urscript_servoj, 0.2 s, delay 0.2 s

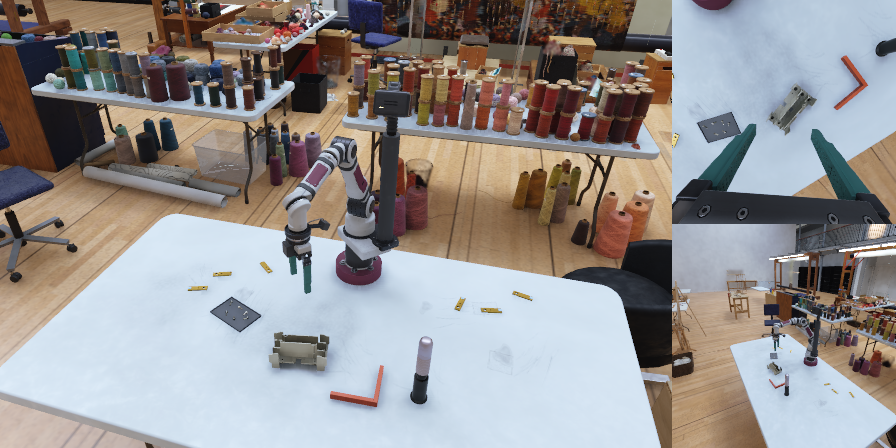R joints -36 23 79 -27 92 9, 345 251 279, 0 0 -100, 0 100 0, 80. Camera 774 1251 1174, -40 -73 -55, -88 48 0
servoj([-0.6302, 0.4057, 1.3865, -0.4775, 1.6089, 0.1507])
rq_move(0)

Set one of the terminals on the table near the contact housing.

servoj([-0.5461, 0.3685, 1.4397, -0.4685, 1.5604, 0.1204])
rq_move(121)
